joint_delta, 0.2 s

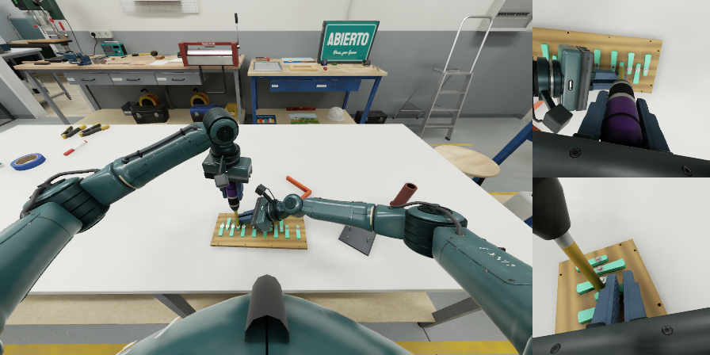R joints 60 20 -94 75 122 -20 115, 490 92 33, 15 85 -51, 99 -17 0, 7. L joints 69 26 -65 97 72 -107 54, 467 95 181, 2 0 -100, 17 99 1, 32. Torso joints 389. Base. Head 0 42. Camera 112 0 564, 74 0 -67, 0 -100 0

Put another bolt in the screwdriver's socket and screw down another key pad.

R499499499498500499500501 L496501497501495506497468 B500500500
